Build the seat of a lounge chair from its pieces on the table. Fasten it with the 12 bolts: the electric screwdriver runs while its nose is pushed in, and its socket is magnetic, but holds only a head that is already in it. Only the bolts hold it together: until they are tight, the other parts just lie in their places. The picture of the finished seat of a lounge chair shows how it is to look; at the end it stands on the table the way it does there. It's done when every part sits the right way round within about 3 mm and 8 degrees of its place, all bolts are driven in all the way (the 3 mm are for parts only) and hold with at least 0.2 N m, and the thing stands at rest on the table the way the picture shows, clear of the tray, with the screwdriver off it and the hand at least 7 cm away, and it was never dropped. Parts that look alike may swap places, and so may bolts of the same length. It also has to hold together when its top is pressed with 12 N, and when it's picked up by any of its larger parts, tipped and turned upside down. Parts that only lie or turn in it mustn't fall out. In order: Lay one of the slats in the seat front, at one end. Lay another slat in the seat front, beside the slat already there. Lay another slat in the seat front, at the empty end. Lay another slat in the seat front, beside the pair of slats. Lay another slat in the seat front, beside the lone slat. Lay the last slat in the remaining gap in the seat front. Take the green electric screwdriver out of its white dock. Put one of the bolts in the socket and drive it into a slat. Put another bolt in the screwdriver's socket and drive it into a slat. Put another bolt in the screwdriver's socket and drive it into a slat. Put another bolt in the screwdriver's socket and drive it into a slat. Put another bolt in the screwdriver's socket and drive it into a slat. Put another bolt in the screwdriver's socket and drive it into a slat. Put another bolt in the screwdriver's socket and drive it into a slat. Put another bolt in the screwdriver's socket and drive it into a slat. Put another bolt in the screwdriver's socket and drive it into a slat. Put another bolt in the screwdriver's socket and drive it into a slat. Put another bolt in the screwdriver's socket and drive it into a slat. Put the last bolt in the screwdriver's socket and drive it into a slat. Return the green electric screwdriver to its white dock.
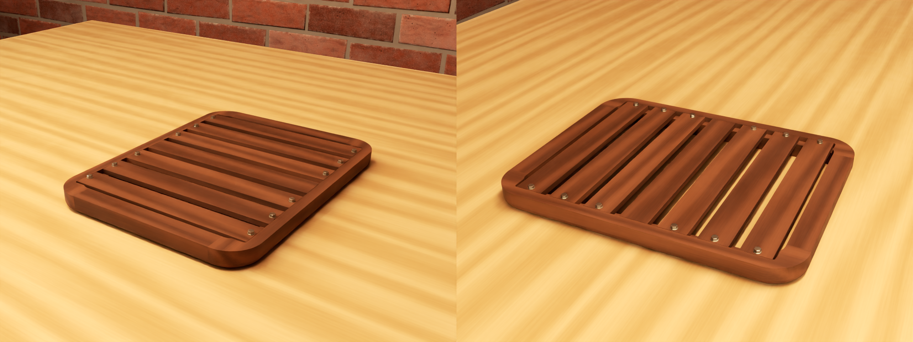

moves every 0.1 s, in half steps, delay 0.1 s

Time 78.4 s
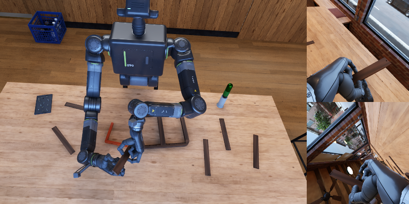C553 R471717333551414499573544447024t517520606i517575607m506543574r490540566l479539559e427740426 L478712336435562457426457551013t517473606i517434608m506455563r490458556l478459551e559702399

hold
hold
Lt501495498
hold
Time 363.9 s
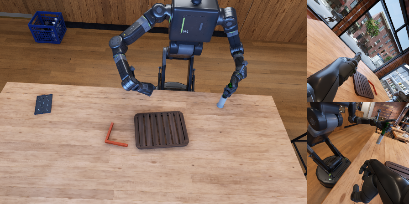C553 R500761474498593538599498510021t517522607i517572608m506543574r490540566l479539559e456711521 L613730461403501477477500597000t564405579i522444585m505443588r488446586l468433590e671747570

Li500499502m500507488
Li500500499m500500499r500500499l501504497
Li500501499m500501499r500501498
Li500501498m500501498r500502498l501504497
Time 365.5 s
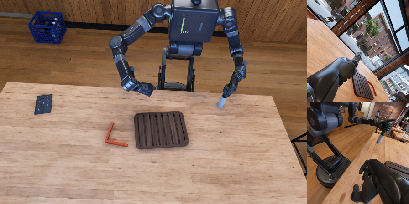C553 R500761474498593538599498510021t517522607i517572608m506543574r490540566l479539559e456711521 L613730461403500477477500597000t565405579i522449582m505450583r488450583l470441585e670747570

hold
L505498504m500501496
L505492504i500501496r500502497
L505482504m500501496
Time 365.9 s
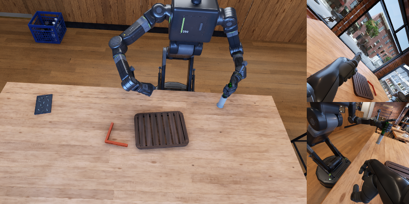C553 R500761474498593538599498510021t517522607i517572608m506543574r490540566l479539559e456711521 L613729461403500477477500597000t565405579i522449581m505450582r488451583l470441585e671747570

L505470504i500501496m500501496
L505464504i500501496m500501496r500501497l500502499
L503458501i500501496m500501496r500501497
L502452499m500501496r500501497l500502499
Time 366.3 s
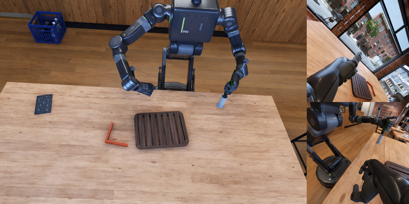C553 R500761474498593538599498511021t517522607i517572608m506543574r490540566l479539559e456711521 L613723461403500476476500597000t565405579i522450581m505452582r488452582l470442584e675744569

L500442500i500501496
L499436503m500501496r500501497
L501432502501500497500r500501497l500501499
L502434503i500501496m500501496r500501497
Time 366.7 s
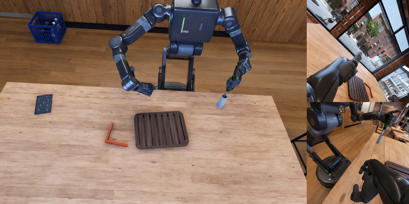C553 R500761474498593538599498511021t517522607i517572608m506543574r490540566l479539559e456711521 L613712461403501476476500597000t565405579i522451581m505453581r488453581l470443583e681740565

L502434503m500501495r500501497l500501499
L502442503i500501495
L501450502r500501497l500501499
L501468502m500501495r500501497l500501499
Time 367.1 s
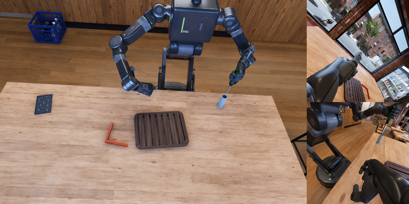C553 R500761474498593538599498511021t517522607i517572608m506543574r490540566l479539559e456711521 L613701462403501476476500597000t565405579i522453580m505454580r488454580l470444582e683738560

L500482500
Li500501495r500501497l500501499
hold
Lr500501497l500501499
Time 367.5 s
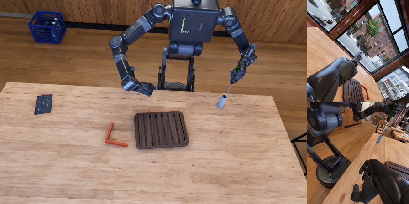C553 R500761474498593538599498511021t517522607i517572608m506543574r490540566l479539559e456711521 L613699461403501476476500597000t565405579i522453580m505455580r488456579l470445582e683738559

Lm500500495
Lr500501496
Lm500500495l501501499
hold
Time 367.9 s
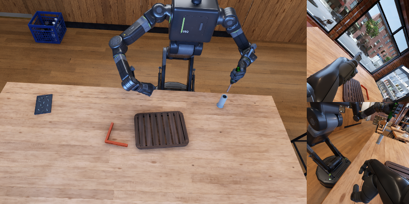C553 R500761474498593538599498511021t517522607i517572608m506543574r490540566l479539559e456711521 L613699461403501476476500597000t565405579i522454579m505455579r488457579l470446581e683738559

Li501500495m500500495r500501496
Ll500501499
Lm500500495
Li500500495r500501496l500501499
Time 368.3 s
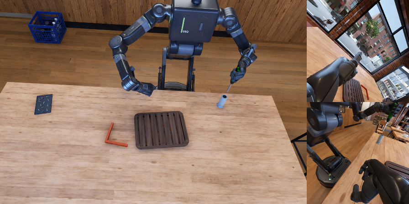C553 R500761474498593538599498510021t517522607i517572608m506543574r490540566l479539559e456711521 L613699461403501476476500597000t566406579i522454579m505456579r488458578l471447581e683738559

Lm500500495l500501499
Li500500495
Lr500501496l500501499
Li500500495m500500495
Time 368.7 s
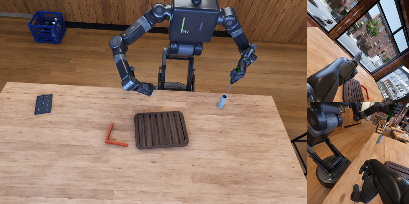C553 R500761474498593538599498510021t517522607i517572608m506543574r490540566l479539559e456711521 L613699461403501476476500597000t566406579i522455579m505457578r488459577l471447580e683738559

Ll500501499
hold
Lm500500495l500501499
hold
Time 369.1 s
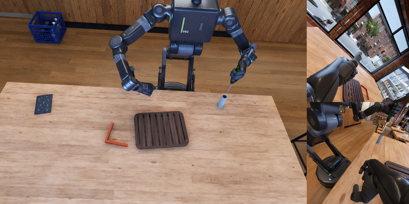C553 R500761474498593538599498510021t517522607i517572608m506543574r490540566l479539559e456711521 L613699461403501476476500597000t566406579i522455579m505457578r488459577l471448580e683738559

hold
Li501500495l500501499
hold
Lm500500495
hold
Lm500500494
hold
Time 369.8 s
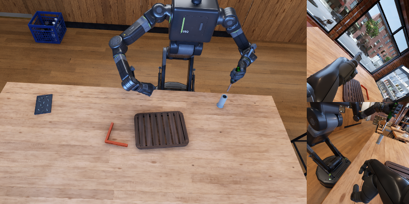C553 R500761474498593538599498511021t517522607i517572608m506543574r490540566l479539559e456711521 L613699461403501476476500597000t566406579i522456578m505458578r488459577l470449580e683738559

Li500500495
Lr500500496
Ll500501499
Li500500494
Lr500500496
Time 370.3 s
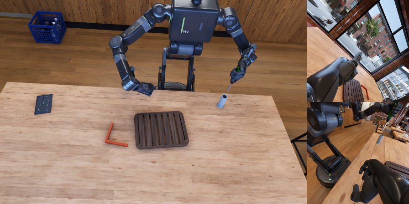C553 R500761474498593538599498510021t517522607i517572608m506543574r490540566l479539559e456711521 L613699461403501476476500597000t566406579i522456578m505458577r488460576l470449579e683738559

hold
Lr500500496l501501499
hold
hold
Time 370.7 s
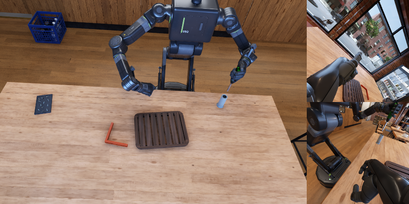C553 R500761474498593538599498510021t517522607i517572608m506543574r490540566l479539559e456711521 L613699461403501476476500597000t566406579i522457578m505458577r488460576l471450579e683738559

Lr500500496l500501499
hold
hold
Lr500500496
hold
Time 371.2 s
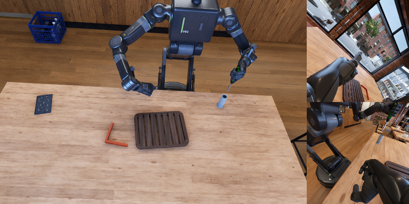C553 R500761474498593538599498510021t517522607i517572608m506543574r490540566l479539559e456711521 L613699461403501476476500597000t566406579i522457578m505458577r488461576l471450579e683738559

hold
Lr500500496
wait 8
B500496500
B501490500
L497496502 B502483500
Lr500500496 B503476500
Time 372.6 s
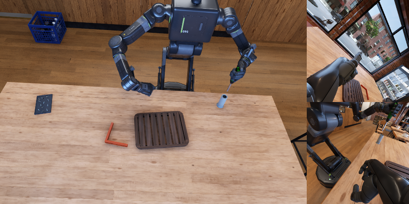C553 R498760474497593538599499511021t517522607i517572608m506543574r490540566l479539559e452711521 L612699461403501476476500597000t566406579i522457578m505458577r488461576l471450579e680738559

B504469500
B505463500
B505457501
B505452501
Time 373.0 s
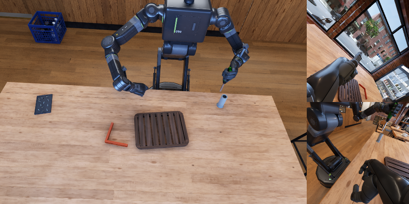C553 R484761472497593538599498511021t517522607i517572608m506543574r490540566l479539559e437711519 L597699460403501477477500597000t566406579i522457578m505459577r488461575l471450579e664738557

B506447500
B507444500
B507440500
B507436501
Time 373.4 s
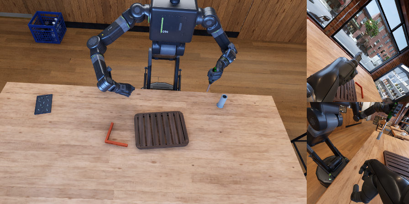C553 R461760470497593538599499511021t517522607i517572608m506543574r490540566l479539559e412711517 L574699458403501476476500597000t566406579i522457578m505459577r488461575l471450579e640738555

B508434501
B508432501
B508430500
B508430500
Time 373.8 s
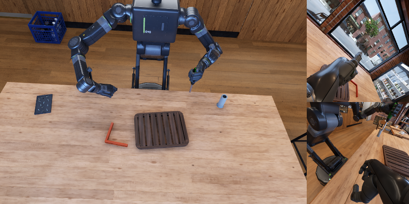C553 R432761467497593538599498511021t517522607i517572608m506543574r490540566l479539559e383711514 L545699456403501476476500597000t566406579i522457578m505459577r488461575l471450579e611738553

B509431500
B508432501
B508432501
B508435500
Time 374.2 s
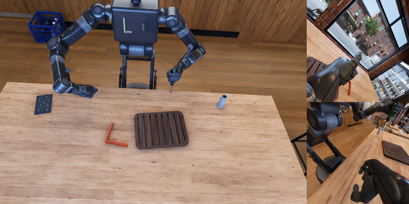C553 R406761465497593538599498511021t517522607i517572608m506543574r490540566l479539559e361711512 L519699453403501476476500597000t566406579i522457578m505459577r488461575l471450579e589738551

B508438500
B507442501
B506446501
B505451500
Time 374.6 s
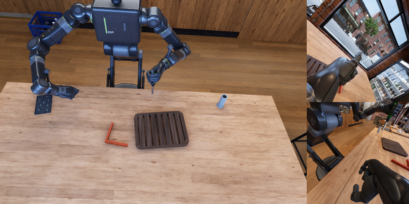C553 R375761462498593538599498511021t517522607i517572608m506543574r490540566l479539559e329711508 L489699450403501476476500597000t566406579i522457578m505459577r488461575l471450579e556738548

B505455500
B505460500
B504467500
B503474500
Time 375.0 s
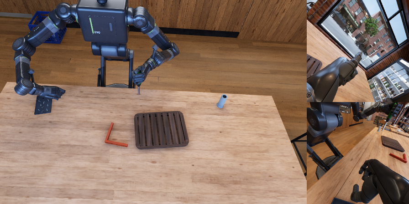C553 R357761460498593538599498511021t517522607i517572608m506543574r490540566l479539559e311711506 L470699448403501476476500597000t566406579i522457578m505459577r488461575l471450579e538738546

B502480500
B502486500
hold
hold
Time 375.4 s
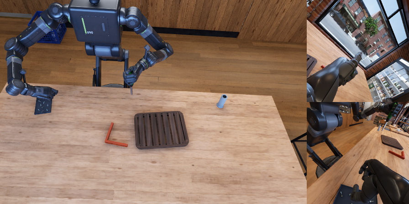C553 R349761459497593538599498511021t517522607i517572608m506543574r490540566l479539559e305711506 L463699448403501476476500597000t566406579i522457578m505459577r488461575l471450579e532738546

hold
hold
hold
hold
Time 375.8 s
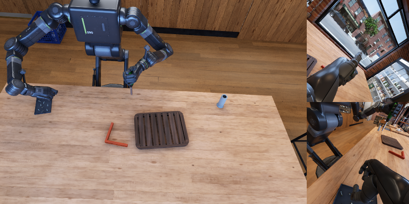C553 R350761459497593538599498511021t517522607i517572608m506543574r490540566l479539559e305711506 L463699448403501476476500597000t566406579i522457578m505459577r488461575l471450579e532738546

hold
hold
hold
hold
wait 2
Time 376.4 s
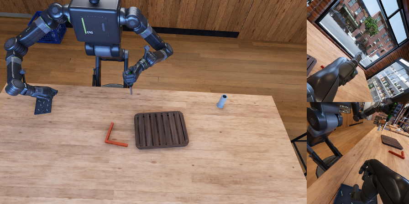C553 R350761459497593538599498511021t517522607i517572608m506543574r490540566l479539559e305711506 L463699448403501476476500597000t566406579i522457578m505459577r488461575l471450579e532738546

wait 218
R492502496496504501500t501505499i501494500
R477506487490510499500t501511499i502489500
R459512477481516500500t500501499i500499499
R444516470476522499500t500502499i500498498m500500498r500500498l500500498
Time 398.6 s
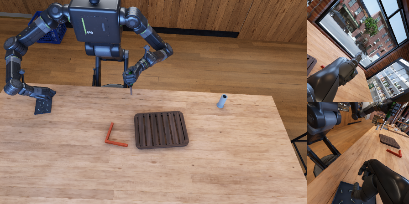C553 R346762457499595532600499505010t518529606i518565608m506543574r490540566l479539559e303710508 L463699448403501476476500597000t566406579i522457578m505459577r488461575l471450579e532738546

R449520474477520501500t500504499i500496498m500500497r500500497
R465520483486514500500m500500497r500500497l501500497
R483516492493506500500t501505499i501496499m500500497r500500497
R492510496496502501500t500504499i500497500m500500497r500500497l501501498
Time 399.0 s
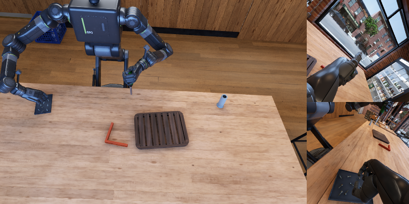C553 R339766453502598522600499496005t518532605i518562606m506543571r490540563l479539556e300710512 L463699448403501476476500597000t566406579i522457578m505459577r488461575l471450579e532738546

R496506498497502499500t500503499i500497500m500500497r500500497l500500498
R496506501t500503499i500497500m500500497r500500497l500500498
Rt500503499i500497499m500500497r500501497l500500498
R498500501498500501500t500497502i500502502m500500503r500500507l500500506
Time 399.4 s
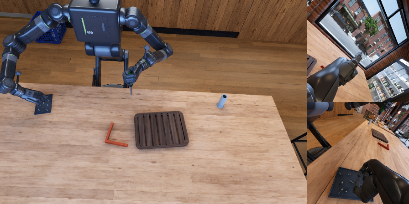C553 R337768452503598520600498494000t518537604i519558606m506543566r490540559l479539553e300710513 L463699448403501476476500597000t566406579i522457578m505459577r488461575l471450579e532738546

Rl499501505
Rr500500506l499501504
Rm500500505l500500502
hold
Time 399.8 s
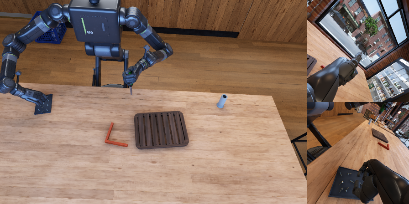C553 R337768452502598519600499494003t518534606i519560608m506543570r490540566l478540559e300710513 L463699448403501476476500597000t566406579i522457578m505459577r488461575l471450579e532738546

hold
hold
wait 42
R501504502
R501528504
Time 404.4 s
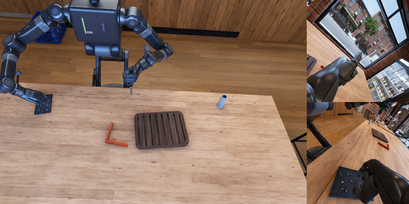C553 R337768452502598519600499494003t518533606i519561608m506543574r490540566l479539560e300710513 L463699448403501476476500597000t566406579i522457578m505459577r488461575l471450579e532738546

R497550507
R497552507
R498534504
R502520503
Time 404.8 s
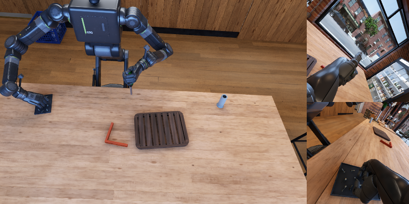C553 R337777453502598520600499495003t518533606i519561608m506543574r490540566l479539560e302714514 L463699448403501476476500597000t566406579i522457578m505459577r488461575l471450579e532738546

R502514503
R501510502
Ri499501501
Rt499500501
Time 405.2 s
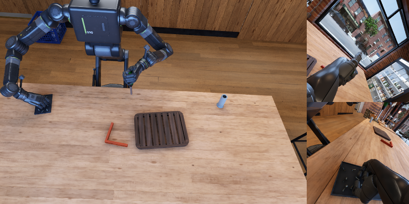C553 R337778453502598519600499495003t518534605i518560607m506543574r490540566l479539560e302714513 L463698448403501476476500597000t566406579i522457578m505459577r488461575l471450579e532738546

Rt499499502
Ri499501502
hold
Ri499502502
Rt499499502
hold
hold
Rt499499503
Rt499498503i499503502
R501510502
Ri499503502
hold
hold
Rt499497503
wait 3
R502510503i499501502
Rt500500501i500499500
R499510503t500503499i500497499m500500499r500500498l500500498
Rt500506498i501495498m500500497r500500497
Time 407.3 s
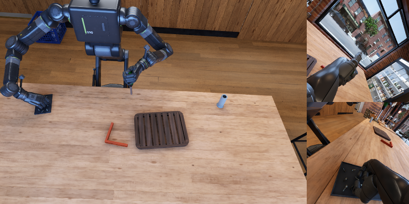C553 R337777453502598519600499494003t518534606i518560608m506543574r490540566l479539560e302714514 L463698448403501476476500597000t566406579i522457578m505459577r488461575l471450579e532738546

Rt500506498i501495498m500500497l501500497
Rm500500497r500500497
Ri500498500m500500497r500500497l501500497
Rt500501500i500498500m500500497r500500497
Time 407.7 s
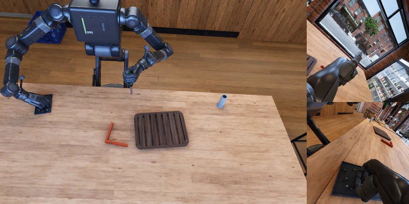C553 R337778453502598519600499494000t518540603i519555605m507543570r490540562l479539557e302714514 L463699448403501476476500597000t566406579i522457578m505459577r488461575l471450579e532738546

Rt500501500m500500497r500500497l500500498
R499502503t500502500i500497500m500500497r500500497l500500498
R498496501m500500497l500500498
R498492501t500503500m500500497r499501498l500501498
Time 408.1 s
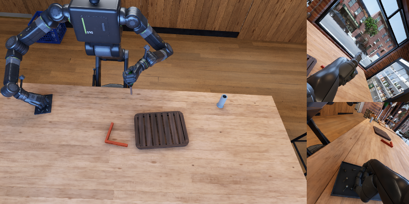C553 R337778454502598519600499495000t518540604i519554605m507543567r491540559l479540554e302714514 L463699448403501476476500597000t566406579i522457578m505459577r488461575l471450579e532738546

R498486501t501504499i501497499m500501498
R501480502i501496499l500501499
R501476502i501496498m500501499r500501499l500501499
R501482502t500504498m500501499
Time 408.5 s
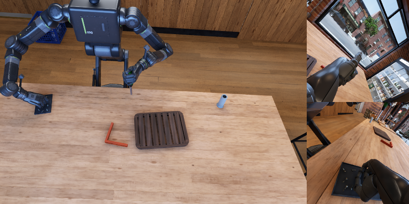C553 R337775454502598519600499494000t518540605i520554607m507544564r490541557l479541552e301713514 L463699448403501476476500597000t566406579i522457578m505459577r488461575l471450579e532738546

Rt500505498i500496498r500501499l500501499
Rr500502499
Ri501495498
hold
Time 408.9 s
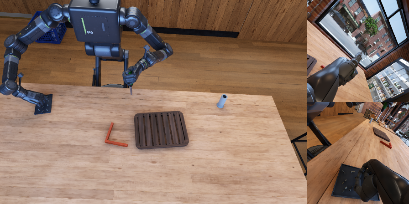C553 R337774454502598519600499494000t518541605i519554607m507545563r490542556l478542551e301713514 L463699448403501476476500597000t566406579i522457578m505459577r488461575l471450579e532738546

Ri501495497
Rt501506497
hold
hold
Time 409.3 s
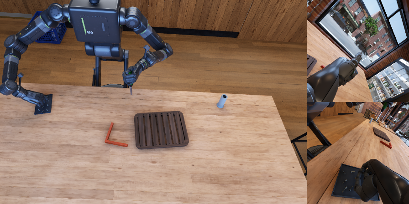C553 R337774454502598519600499494000t518541605i519553607m507545563r490543556l478542551e301713514 L463699448403501476476500597000t566406579i522457578m505459577r488461575l471450579e532738546

hold
Ri501494497
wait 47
Rt501505497
hold
hold
hold
hold
hold
hold
hold
hold
hold
hold
Ri501494496
hold
hold
hold
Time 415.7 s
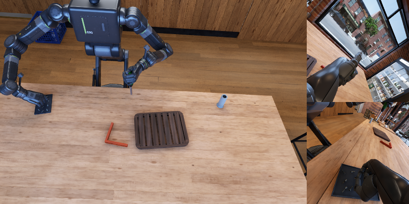C553 R337774454502598519600499495000t517541606i519553607m507545563r490543556l478542551e301713514 L463699448403501476476500597000t566406579i522457578m505459577r488461575l471450579e532738546

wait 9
R502484499 L492486503498504501500
R501462497 L477468505497510502500
R506438494505504497500e491476494 L453454509492518505500r500500496
R516426492514510493500 L435452514488528510500
R527430490522516490500 L422450515484534513500
